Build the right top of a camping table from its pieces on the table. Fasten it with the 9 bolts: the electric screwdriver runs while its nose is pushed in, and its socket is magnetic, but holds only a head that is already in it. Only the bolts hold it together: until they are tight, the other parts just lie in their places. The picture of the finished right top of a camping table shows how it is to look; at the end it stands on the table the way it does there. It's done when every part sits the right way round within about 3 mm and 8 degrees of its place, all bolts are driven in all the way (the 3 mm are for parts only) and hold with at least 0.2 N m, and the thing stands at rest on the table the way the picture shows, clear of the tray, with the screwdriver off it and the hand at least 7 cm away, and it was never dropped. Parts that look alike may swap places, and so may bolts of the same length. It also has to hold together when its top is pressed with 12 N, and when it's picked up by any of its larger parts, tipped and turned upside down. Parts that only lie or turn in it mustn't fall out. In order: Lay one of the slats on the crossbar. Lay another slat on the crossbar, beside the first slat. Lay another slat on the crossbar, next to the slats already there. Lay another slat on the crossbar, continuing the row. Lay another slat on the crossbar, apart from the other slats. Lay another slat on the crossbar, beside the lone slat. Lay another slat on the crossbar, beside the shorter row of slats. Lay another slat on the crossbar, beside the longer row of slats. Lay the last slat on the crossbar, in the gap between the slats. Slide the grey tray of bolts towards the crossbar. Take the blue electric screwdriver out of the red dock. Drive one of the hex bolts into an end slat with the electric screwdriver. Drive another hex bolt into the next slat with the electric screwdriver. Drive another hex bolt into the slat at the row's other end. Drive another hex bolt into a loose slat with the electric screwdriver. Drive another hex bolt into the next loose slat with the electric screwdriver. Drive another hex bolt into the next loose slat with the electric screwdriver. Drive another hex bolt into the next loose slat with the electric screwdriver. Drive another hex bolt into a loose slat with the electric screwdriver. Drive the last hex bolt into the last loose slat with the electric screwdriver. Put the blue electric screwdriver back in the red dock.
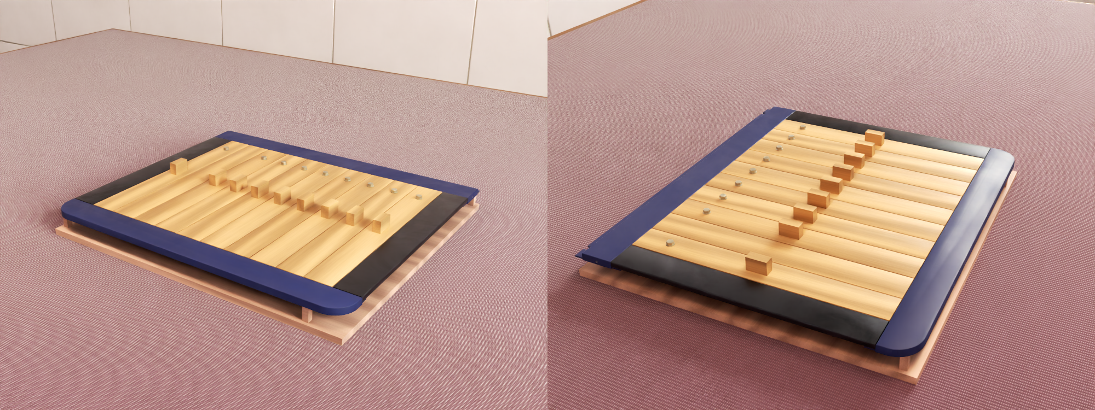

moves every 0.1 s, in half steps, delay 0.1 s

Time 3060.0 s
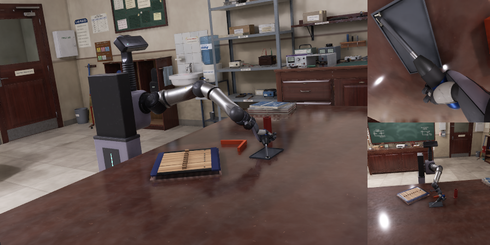C512 R591615682597513480493596528000t512550597i517540599m504530599r491539595e517559747

R527486503500514500500
R536486498500518500500
R537488497500520500500
R536488495500520500500
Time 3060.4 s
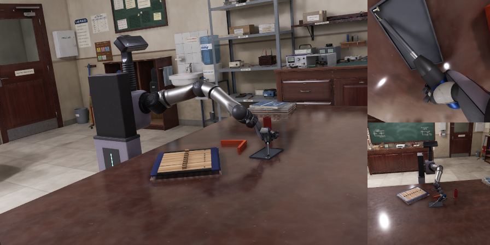C512 R595614683596513474495596529000t512550597i517540599m504530599r491539595e518559748

R533490497500518500500
R522492499
hold
hold
